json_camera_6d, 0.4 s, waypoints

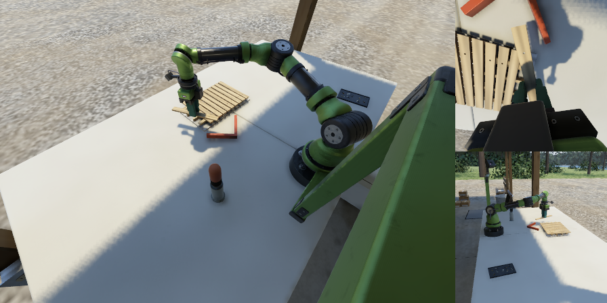R -141 -170 688, -1 58 81, -30 77 -56, 22. Camera 1297, 0 -59 -80
{"arm": {"position": [-0.141, -0.170, 0.688], "rotation": [0.953, 0.250, -0.173, -0.304, 0.772, -0.559], "gripper": 0.022}}

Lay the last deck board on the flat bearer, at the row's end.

{"arm": {"position": [-0.158, -0.193, 0.716], "rotation": [0.815, 0.473, -0.335, -0.580, 0.661, -0.476], "gripper": 0.012}}
